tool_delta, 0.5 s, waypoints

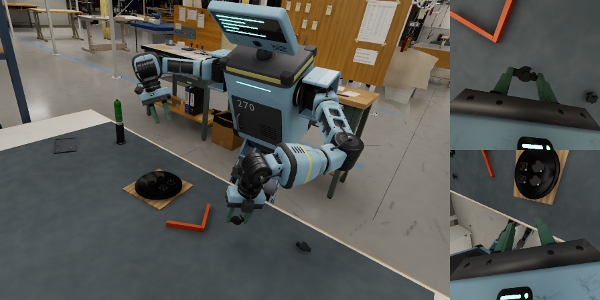R -215 457 1088, 34 90 -25, -91 39 15, 44. L 97 610 692, -14 98 11, 98 12 18, 48. Base. Camera 1466, 4 47 88, 100 -10 0

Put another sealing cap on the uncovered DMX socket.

R542445572572530511500 L567476488513541404490
